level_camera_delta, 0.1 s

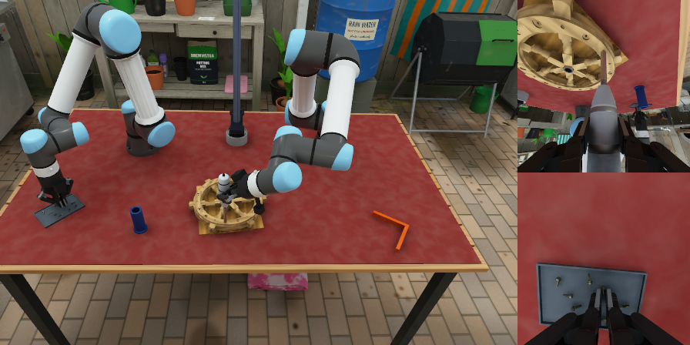R -689 972 933, -1 100 1, 59 0 81, 6. L -73 806 833, -63 64 43, -57 0 -82, 37. Camera 1001, 2 65 76, 100 -4 0

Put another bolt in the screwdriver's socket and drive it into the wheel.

R500500500500500500502 L501499500499500500490
